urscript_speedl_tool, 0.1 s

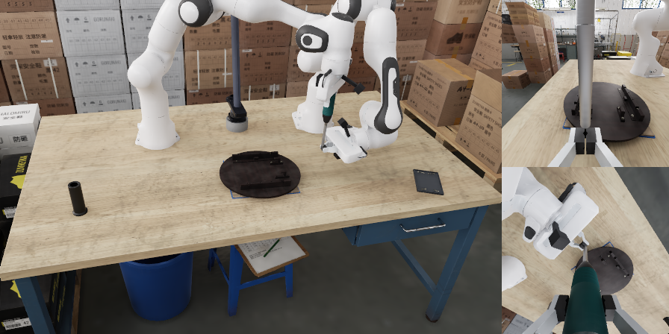R 295 629 1369, 0 100 0, -48 0 -88, 36. L 304 822 1372, -95 10 -29, -29 0 96, 2. Camera 961, 2 56 83, 100 -4 0

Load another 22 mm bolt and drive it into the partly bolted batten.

speedl(in_tool([-0.001, 0.004, 0.001, 0.00, 0.00, 0.00]), a=5) # right
rq_move(170) # right
speedl(in_tool([0.000, 0.000, 0.000, 0.00, 0.00, 0.00]), a=5) # left
rq_move(255) # left
